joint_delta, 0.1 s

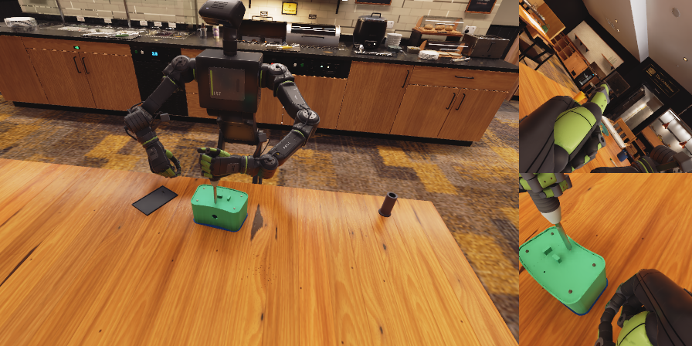R joints 55 26 -39 83 71 -84 36, 538 -78 148, -41 47 -78, 91 28 -31, 0, tips 17 39 106, 19 50 107, 7 44 69, -10 41 62, -22 40 56. L joints 72 31 -80 60 5 48 158, 600 24 284, -36 -93 8, -93 35 -14, 0, tips 56 -100 78, 22 -39 74, 5 -35 73, -11 -34 72, -29 -46 78. Torso joints 371. Base. Camera 1303 288 748, -80 -8 -59, -13 99 5

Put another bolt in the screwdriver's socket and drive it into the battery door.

R500500500501500500500500t500501500i500499499m500500500r500500500l500499500 L500500499499498501499500t500500500i500498497m500497495r500498496l500500499 B500500500
